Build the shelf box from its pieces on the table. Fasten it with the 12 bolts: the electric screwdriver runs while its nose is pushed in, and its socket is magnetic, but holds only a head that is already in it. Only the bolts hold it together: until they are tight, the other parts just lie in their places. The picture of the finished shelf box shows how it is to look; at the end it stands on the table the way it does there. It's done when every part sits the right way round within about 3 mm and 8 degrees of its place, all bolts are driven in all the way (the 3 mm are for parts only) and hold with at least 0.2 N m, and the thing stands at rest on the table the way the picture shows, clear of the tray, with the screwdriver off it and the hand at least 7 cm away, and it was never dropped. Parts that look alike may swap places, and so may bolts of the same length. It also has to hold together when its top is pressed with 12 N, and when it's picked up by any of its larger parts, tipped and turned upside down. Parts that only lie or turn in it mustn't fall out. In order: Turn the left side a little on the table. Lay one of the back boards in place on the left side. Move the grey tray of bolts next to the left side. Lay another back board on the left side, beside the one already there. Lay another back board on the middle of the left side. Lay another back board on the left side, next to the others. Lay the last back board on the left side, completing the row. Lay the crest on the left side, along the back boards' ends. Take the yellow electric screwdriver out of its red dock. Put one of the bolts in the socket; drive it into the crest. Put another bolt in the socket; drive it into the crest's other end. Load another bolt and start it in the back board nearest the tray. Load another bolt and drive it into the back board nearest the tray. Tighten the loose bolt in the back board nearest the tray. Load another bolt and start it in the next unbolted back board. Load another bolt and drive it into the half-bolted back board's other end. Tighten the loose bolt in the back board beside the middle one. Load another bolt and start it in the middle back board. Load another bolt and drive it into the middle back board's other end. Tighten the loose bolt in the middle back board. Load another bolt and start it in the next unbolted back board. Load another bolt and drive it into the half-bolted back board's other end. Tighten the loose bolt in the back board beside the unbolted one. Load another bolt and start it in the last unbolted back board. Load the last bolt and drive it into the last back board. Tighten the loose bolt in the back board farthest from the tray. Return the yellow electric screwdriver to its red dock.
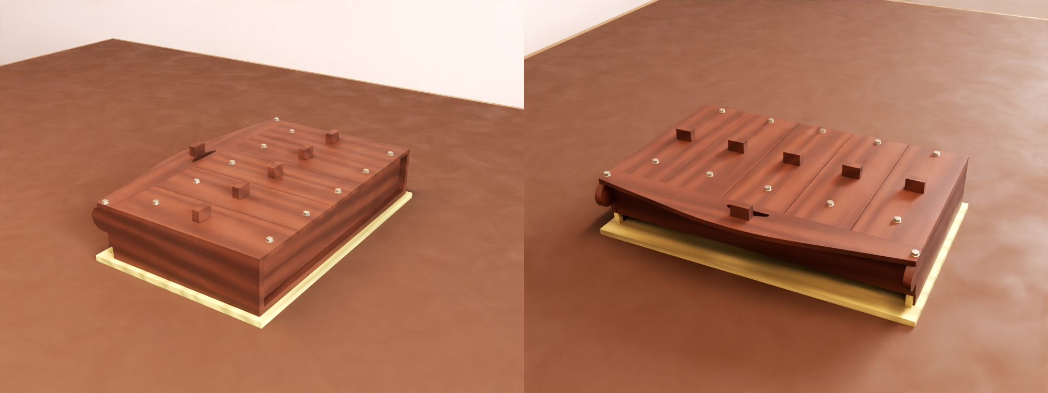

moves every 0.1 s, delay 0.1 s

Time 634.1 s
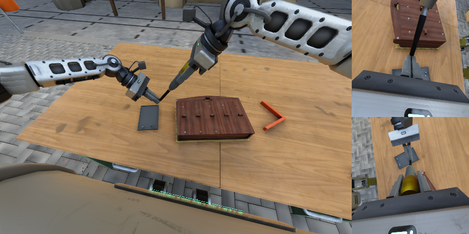C555 R502564335445583511520500598034e590528288 L480598340571569486481499402002e393540298 E511555

hold
R500500499
R502497499
R502497499
hold
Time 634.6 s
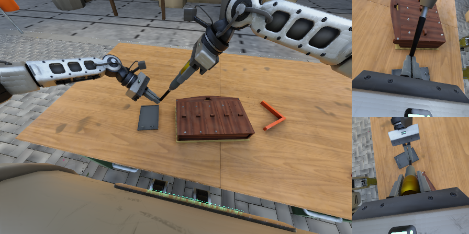C555 R502563335444582511520500598034e591527287 L480598340572568485480499402001e393540298 E511555

hold
hold
hold
hold
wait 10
R500499500 L501500500500500499515
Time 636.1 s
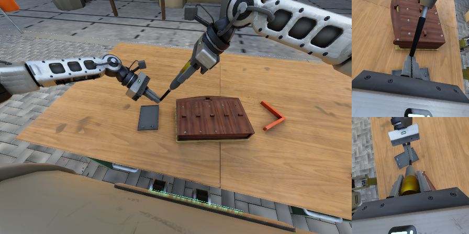C555 R503563335444582511520500598034e591527287 L480597340572568485481500402001e393540298 E511555

L501500500500500499513
hold
hold
R502497500 L497499500
R507490498 L492494500500500501500
